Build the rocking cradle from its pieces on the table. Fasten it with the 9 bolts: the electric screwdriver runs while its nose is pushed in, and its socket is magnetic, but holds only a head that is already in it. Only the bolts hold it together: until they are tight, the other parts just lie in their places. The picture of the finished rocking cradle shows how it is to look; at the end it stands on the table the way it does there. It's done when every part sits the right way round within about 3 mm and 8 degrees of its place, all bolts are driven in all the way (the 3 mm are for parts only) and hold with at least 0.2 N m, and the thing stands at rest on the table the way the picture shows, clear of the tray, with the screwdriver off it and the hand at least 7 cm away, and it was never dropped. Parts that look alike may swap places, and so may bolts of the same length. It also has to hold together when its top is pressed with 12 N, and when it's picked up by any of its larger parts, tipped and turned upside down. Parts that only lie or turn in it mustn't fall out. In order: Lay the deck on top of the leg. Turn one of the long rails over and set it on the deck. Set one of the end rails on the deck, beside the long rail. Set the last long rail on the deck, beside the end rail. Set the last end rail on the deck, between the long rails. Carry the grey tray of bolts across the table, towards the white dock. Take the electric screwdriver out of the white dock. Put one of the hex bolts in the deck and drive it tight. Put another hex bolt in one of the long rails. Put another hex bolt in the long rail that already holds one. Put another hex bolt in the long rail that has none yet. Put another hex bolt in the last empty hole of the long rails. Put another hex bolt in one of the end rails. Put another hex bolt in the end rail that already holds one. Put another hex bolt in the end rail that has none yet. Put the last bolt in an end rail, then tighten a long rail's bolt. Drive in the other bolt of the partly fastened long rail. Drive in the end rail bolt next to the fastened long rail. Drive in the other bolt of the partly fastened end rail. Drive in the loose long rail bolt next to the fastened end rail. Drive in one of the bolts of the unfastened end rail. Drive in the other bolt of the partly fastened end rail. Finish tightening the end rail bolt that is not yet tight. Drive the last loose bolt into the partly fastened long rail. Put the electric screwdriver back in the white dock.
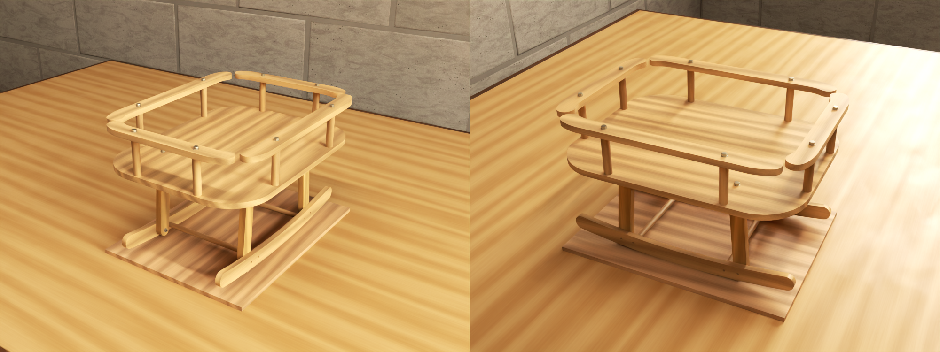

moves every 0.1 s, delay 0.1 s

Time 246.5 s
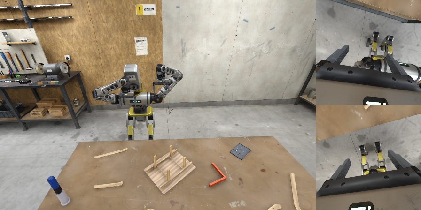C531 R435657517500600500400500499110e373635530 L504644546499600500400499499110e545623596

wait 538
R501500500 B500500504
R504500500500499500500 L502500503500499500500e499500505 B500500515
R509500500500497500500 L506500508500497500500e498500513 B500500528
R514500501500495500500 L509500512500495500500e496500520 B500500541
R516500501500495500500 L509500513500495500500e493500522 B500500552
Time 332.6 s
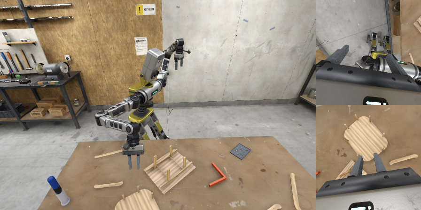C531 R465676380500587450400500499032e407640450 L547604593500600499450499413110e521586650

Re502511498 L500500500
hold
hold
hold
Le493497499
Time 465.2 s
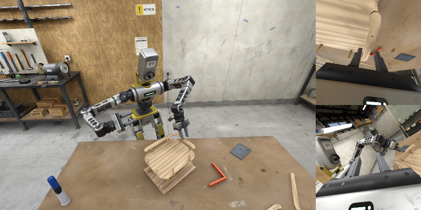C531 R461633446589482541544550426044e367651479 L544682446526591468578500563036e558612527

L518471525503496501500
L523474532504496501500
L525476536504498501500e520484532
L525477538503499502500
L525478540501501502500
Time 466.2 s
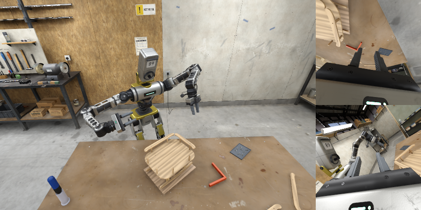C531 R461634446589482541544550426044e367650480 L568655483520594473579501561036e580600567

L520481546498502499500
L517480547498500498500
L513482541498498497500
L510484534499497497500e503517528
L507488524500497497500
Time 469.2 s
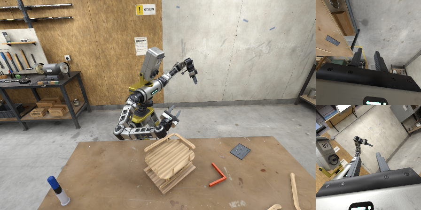C531 R533633466547482586580550467044e441662440 L588641593540591488527501596036e551623662

L499499501 B500500577
R499500499 L500499499 B500500575
R498500497500501500500 L502500496 B500500572
R496500496500502500500 L503501495500501500500 B500500567
R495500494500502500500 L504500493500502500500 B500500561
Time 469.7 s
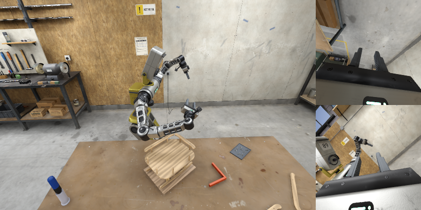C531 R560634490520482596586550491044e479663438 L575641627541591500497501600036e519622683

R494500492500502500500 L505500492500503500500 B500500554
R494500490500503500500 L506500490500503500500 B500500547
R494500489500503500500 L508500489500503500500 B500500540
R493500488500503500500 L509499489500503500500 B500500532
R492500487500503500500 L510500488500503500500 B500500522
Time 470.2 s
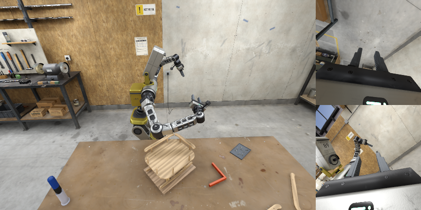C531 R570633505505482598587550505044e498660440 L564641644541591507482501598036e498619689

R492500486500504500500 L510500487500504500500e507487494 B500500513
R492500485500504500500 L511500486500504500500
R492500487500504500500 L510500487500504500500 B504500500
R494500490500503500500 L508500490500503500500 B511500499
R498500494 L506500495 B518500500
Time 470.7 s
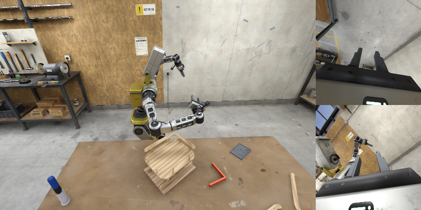C531 R568633503508482598587550502044e493653438 L567641641541591506485501599036e497613688

B524500500
L501500500 B529500500
B535500500
R501501500 B541500500
B546500500
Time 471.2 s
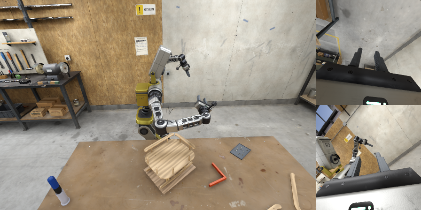C531 R582633501509482598587550501044e506651437 L582641640541591505486501599036e512612687

B551500500
B555500500
B559500499
B563500499
B566500500
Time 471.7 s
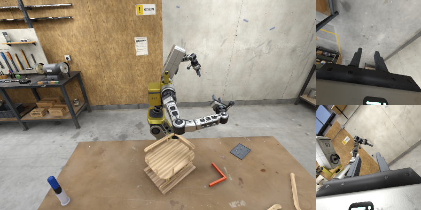C531 R611633502509482598587550501044e535651438 L611641640541591505486501599036e542612687

B568500500
B569500500
B570500500
B571500499
R500500499 L500500499 B571500499
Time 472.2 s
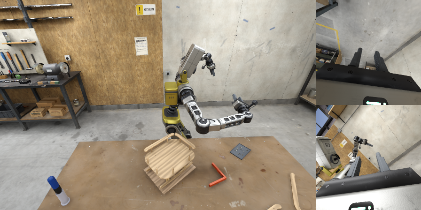C531 R649633502509482598587550501044e573651438 L649641640541591505486501599036e580612687

B571500500
R500500500 L500500500 B569500500
R500500501 B567500500
B565500500
B563500499
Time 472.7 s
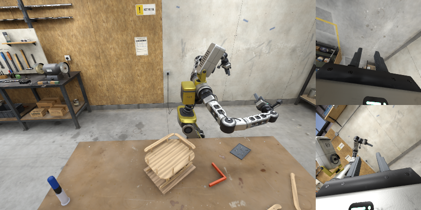C531 R688633502510482598587550501044e611651438 L689641640541591505486501599036e619612688

B559500499
B555500500
B550500500
L499500500 B545500500
B540500500
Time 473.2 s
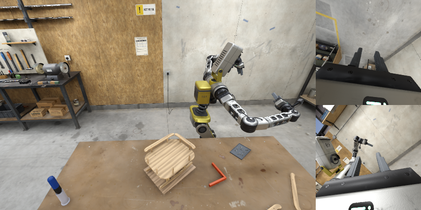C531 R720633502510482598587550501044e643651438 L721641640541591505486501599036e651612688

B535500500
B529500500
B523500500
B517500500
B511500500
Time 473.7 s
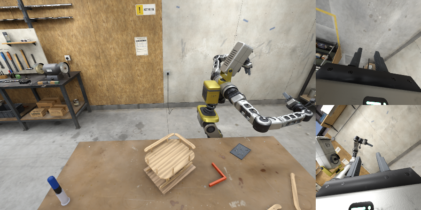C531 R738634502510482598587550501044e661651438 L739642640541591505486501599036e669612688

B504500499
R498500499 L500499499500501500500 B500500497
R497500497500501500500 L501499497 B499500495
R499500497 B500500495
hold
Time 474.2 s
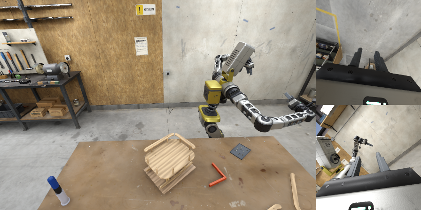C531 R739634501511482598587550500044e662650438 L742641639541591504488501599036e673612687

R501500502 L499501502
R502500504500499500500 L498500503
hold
R500500500
hold
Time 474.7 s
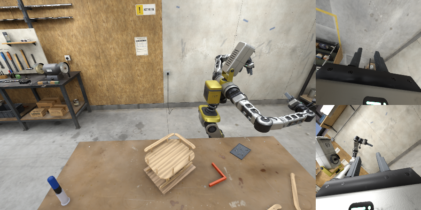C531 R740633501511482598587550500044e663651438 L742641639541591504488501599036e673612688

hold
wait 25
R499502498499500500500
R497505494496500500500
R495511486492500500500
R492518477488499501500
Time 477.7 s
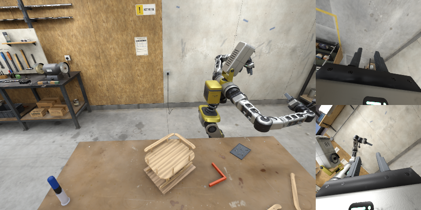C531 R739635500511484598586550498044e661649438 L743641639541591504488501599036e674612688

R490524469483499501503
R489530463480499501500
R487532459478499501495
R485532458476499500500
R484532458476499500500
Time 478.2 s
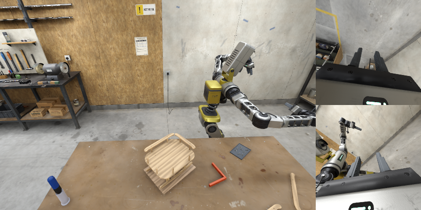C531 R733648482510517598585549483042e656641437 L742641639541591504488501599036e674612688

R483533457477498501500
R483534457477498501500
R484534457477499501500
R484532458477499501503
R484531458478499501500
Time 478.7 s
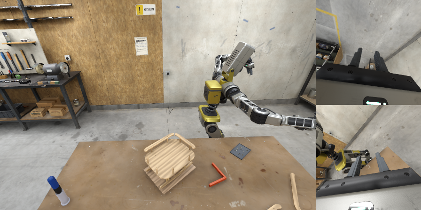C531 R723667458507557582585540465042e651634437 L742641639541591504488501599036e674612688

R485531456480499501495
R486530455481499501500
R487529455481499500500
R488529454482499500500
R490530453483499501500
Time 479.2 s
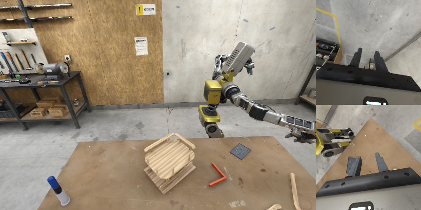C531 R715683434504584555585526454040e649628438 L742641639541591504488501599036e674612688

R492530454484499501500
R492530455485499500500
R491530456485500500500
R491530456485500501500
R492528455485500501500
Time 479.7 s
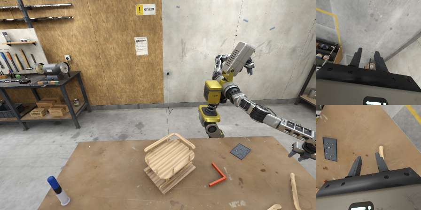C531 R708700409502596528585513449040e652632437 L742641639541591504488501599036e674612688

R493527457486500500500
R493528461488499500500
R494530467490499500500
R497530476492500500500
R499528486495500500500
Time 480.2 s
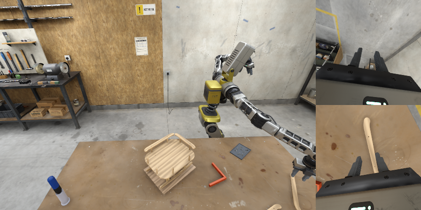C531 R703715387500600505586502448040e656645437 L742641639541591504488501599036e674612688

R501524493
R501519498
R501513500
R500507500
hold
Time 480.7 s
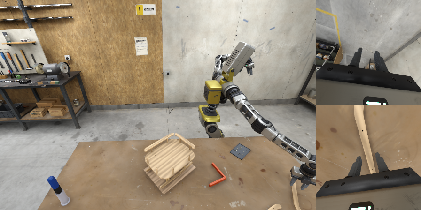C531 R702727382500600500586500448040e660654438 L742641639541591504488501599036e674612688

hold
R500500500
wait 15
R500503500
R500508500
R501512500499500500500
R501514499
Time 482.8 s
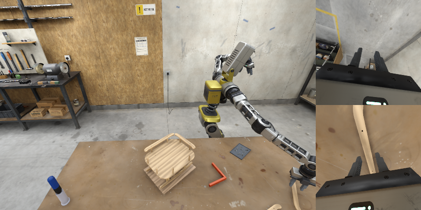C531 R702729383500600500586500448040e661656439 L742641639541591504488501599036e674612688

R499512500
R499508500
R499505500
hold
R500500500
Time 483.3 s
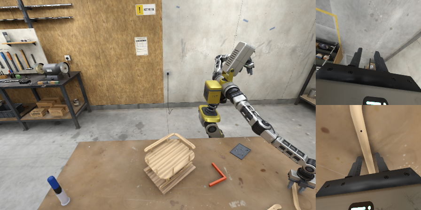C531 R702735383500600499586500448040e663659440 L742641639541591504488501599036e674612688

R500499500500500500460
hold
hold
hold
hold
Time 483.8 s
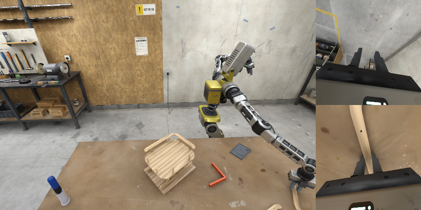C531 R702735383500600499586500448020e663659440 L742641639541591504488501599036e674612688

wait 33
R500497500
R499494500
R499487500
R499479500
R500471501
R501466504
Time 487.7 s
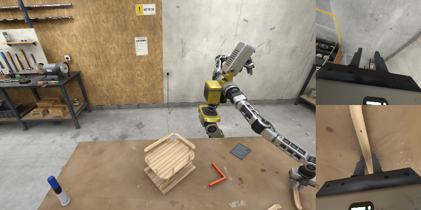C531 R702729382500600499586500448020e660654438 L742641639541591504488501599036e674612688

R500462507
R499460509
R498459510
R498458511e487466503
R499457512
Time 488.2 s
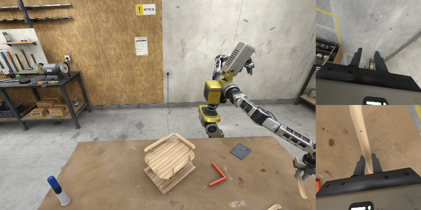C531 R702708386500600499586500448020e654635437 L742641639541591504488501599036e674612688

R502456512
R502457512
R501458513
R500461512
R500465510
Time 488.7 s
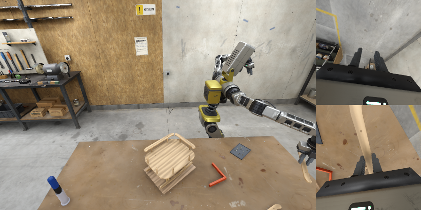C531 R702684393500600499586500448020e648620440 L742641639541591504488501599036e674612688

R499474508
R498483506
R499491503
hold
hold
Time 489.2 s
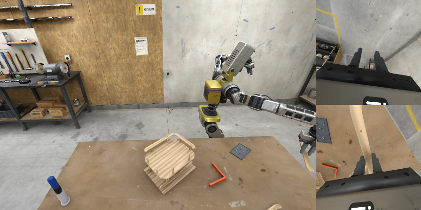C531 R702671397500600499586500449020e646614442 L742641639541591504488501599036e674612688

hold
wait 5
B500500498
R496500498500501500500 L502500498500501500500 B500500491
R488500495500502500500 L505500493500502500500 B500500481
R479499492500504499500 L508500487500503500500 B500500469
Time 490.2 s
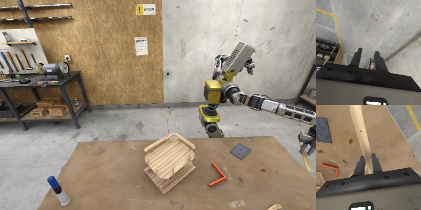C531 R699671396500600499585500447020e644614442 L744641638541591503490501599036e675612687

R474500492500505499500 L510500483500504500500 B500500458
R472500492500505500500 L510500482500505500500 B500500448
R472500494501504501500 L509500482500505500500 B500500441
R475500496500504501500 L507500484500504500500 B500500434
R478500498500503500500 L505500486500503500500 B500500429
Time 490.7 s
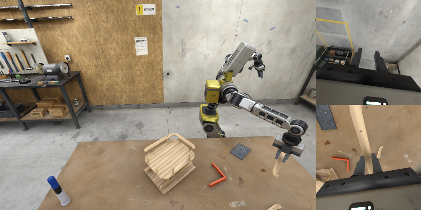C531 R655671387500600500569500427020e616612447 L758641609540591493515501599036e700608674

R482499500500503500500 L503500488500503500500 B500500425
R487500500 L502499491 B500500424
R492500501 L501500495499501499500 B500500424
B500500426
R502499500 L500500502 B500500430
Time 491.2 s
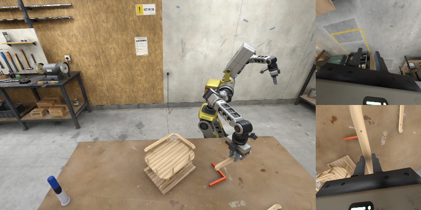C531 R595671391500600500542500409020e580610462 L765641568536591480546501589036e730606648

R507500498 L500499505500499500500 B500500436
R512500496500498500500 L501500509500498500500 B500500443
R516500494500497500500 L502500512500498500500 B500500451
R519500492500497500500 L502500514500497500500 B500500460
R522500490500496500500 L502500516500496500500e496504512 B500500471
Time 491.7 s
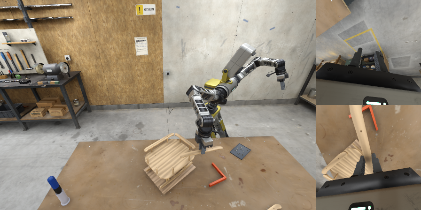C531 R559671405500600500521500402020e558611477 L763641542531591473564501577036e746607627

R525500489500496500500 L504500519500495500500 B500500483
R528500488500495500500 L504500521500495500500
R527499488500495500500 L504501520500496500500
R520500491500497500500 L503501515500497500500
R511500495 L501500509501498500500
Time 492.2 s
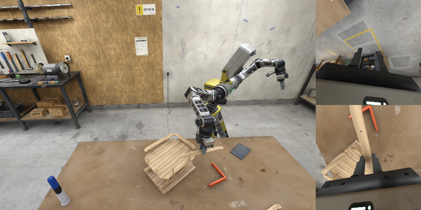C531 R563671403500600500524500403020e557613475 L763641545532591473562501578036e748612629

R504500498500499500500
R501500499
L500500500
hold
hold
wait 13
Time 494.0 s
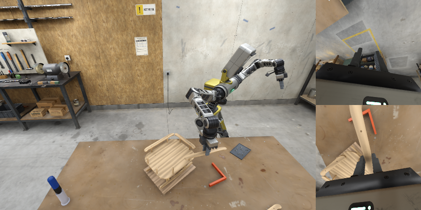C531 R566671401500600500525500403020e558614473 L763641547532591475561500579036e748613630

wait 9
R499500500500498500500
R497500500500494500500
R493500500500488501500
R488500500500482501500
R484500499500476501500
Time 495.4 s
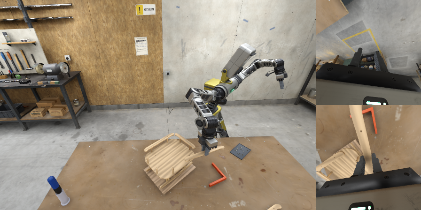C531 R564671401499600500538500408020e558614473 L763641547532591475561500579036e748613630

R482500498500471502500
R482501498500469502500
R482502498501469502500
R483502497501468502500
R484501498501468502500
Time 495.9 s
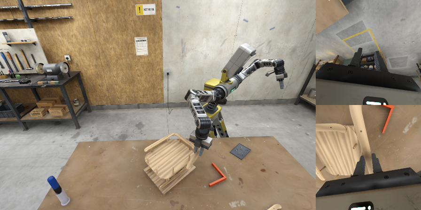C531 R554672401496600499582503442020e556617473 L763641547532591475561500579036e748613630

R486501498501468502500
R487501498502468501500
R488501498502469501500
R489501499502469501500
R490501499502468501500
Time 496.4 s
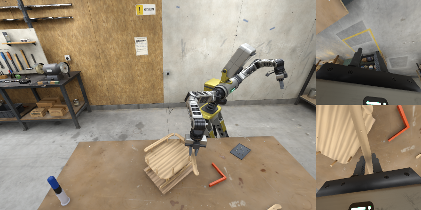C531 R547673400494600499600506500020e556620472 L763641547532591475561500579036e748613630

R492501499502468501500
R493500499502468500500
R493500500502469500500
R494500501502469500500
R495500501503468499500
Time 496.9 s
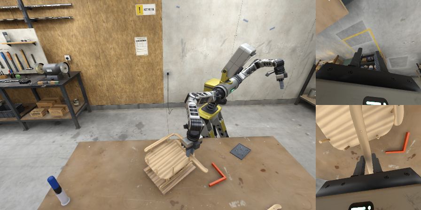C531 R542673400494600500582505557020e556622471 L763641547532591475561500579036e748613630

R496500501503468499500
R495501501502468499500
R494501502501468499500
R494502501501469499500
R494502501502469499500
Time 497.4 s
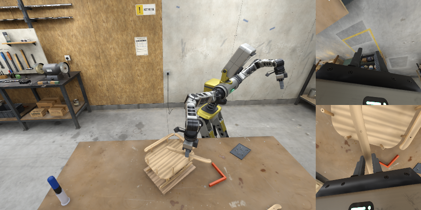C531 R539673400496600500534501594020e556623471 L763641547532591475561500579036e748613630

R494501501502468499500
R493501501501468498500
R493501501500468498500
R492501502500469499500
R491502502501470499500
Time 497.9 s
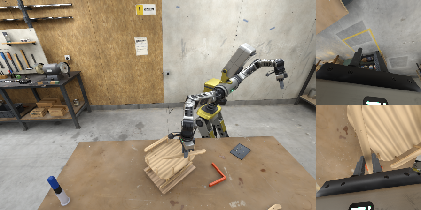C531 R536674401498600500474499597020e555625470 L763641547532591475561500579036e748613630

R493506501501474499500
R495512501500479499500
R496516501500486499500
R497518501500492500500
R499517500
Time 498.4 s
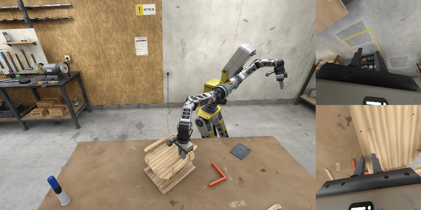C531 R532680402500600501439500579020e555628470 L763641547532591475561500579036e748613630

R500513500
R500508500
hold
hold
hold
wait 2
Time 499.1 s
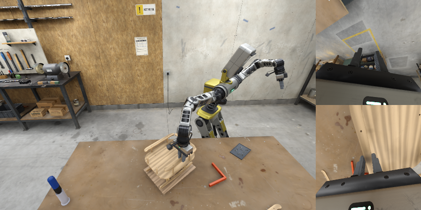C531 R532685402500600500438499578020e554629470 L763641547532591475561500579036e748613630

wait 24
R500502499500499500500
R500505499
R500507500
R500506500500500499500
R500505499
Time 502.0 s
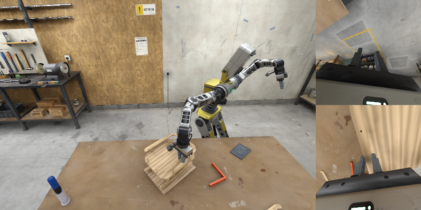C531 R532687402500600501437499578020e554630470 L763641547532591475561500579036e748613630

R500505499
R500504500
hold
hold
R500501500500500500516
